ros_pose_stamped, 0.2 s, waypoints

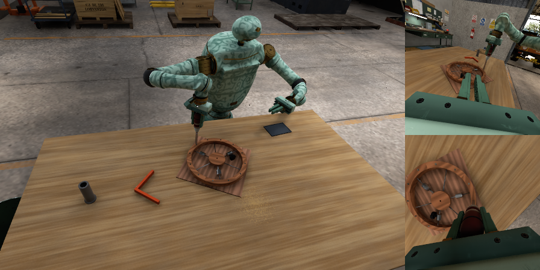R 401 -431 951, 5 -9 -99, -85 -53 0, 35. L 497 -21 962, 7 -99 -9, -100 -7 0, 10. Base. Camera 1128 -873 1631, -62 41 -66, 50 86 6
right_pose: {position: {x: 0.4013, y: -0.4315, z: 0.9505}, orientation: {x: 0.873, y: -0.485, z: 0.046, w: 0.027}}
right_gripper: {position: 0.0346}
left_pose: {position: {x: 0.4972, y: -0.0208, z: 0.9619}, orientation: {x: 0.539, y: -0.503, z: 0.493, w: 0.462}}
left_gripper: {position: 0.0101}
base: {forward: 0.0000, left: 0.0000, turn_left: 0.000}

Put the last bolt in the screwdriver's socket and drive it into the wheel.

right_pose: {position: {x: 0.4121, y: -0.4476, z: 0.9590}, orientation: {x: 0.868, y: -0.493, z: 0.045, w: 0.028}}
right_gripper: {position: 0.0247}
left_pose: {position: {x: 0.4971, y: -0.0207, z: 0.9619}, orientation: {x: 0.538, y: -0.503, z: 0.494, w: 0.462}}
